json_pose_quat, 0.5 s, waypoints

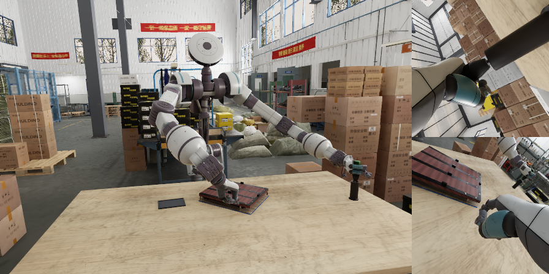R 756 -253 99, 0 0 -100, -26 97 0, 0, tips 44 95 117, 40 136 150, 8 50 80. L 882 539 177, 96 29 4, -28 95 -10, 0, tips 48 -77 128, 30 -51 81, 8 -50 80. Base. Camera 1682 -763 630, -90 40 -19, 42 91 -3
{"right": {"position": [0.756, -0.253, 0.099], "rotation": [0.002, 0.130, -0.992, 0.000], "gripper": 0.000, "thumb": [0.044, 0.095, 0.117], "index": [0.040, 0.136, 0.150], "middle": [0.008, 0.050, 0.080]}, "left": {"position": [0.882, 0.539, 0.177], "rotation": [0.717, -0.136, 0.680, 0.070], "gripper": 0.000, "thumb": [0.048, -0.077, 0.128], "index": [0.030, -0.051, 0.081], "middle": [0.008, -0.050, 0.080]}, "base": [0.000, 0.000, 0.000]}

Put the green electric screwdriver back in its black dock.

{"right": {"position": [0.756, -0.252, 0.099], "index": [0.040, 0.136, 0.149]}, "left": {"position": [0.882, 0.539, 0.171], "rotation": [0.714, -0.136, 0.683, 0.071], "thumb": [0.046, -0.079, 0.127], "index": [0.031, -0.057, 0.071], "middle": [0.008, -0.056, 0.075]}}
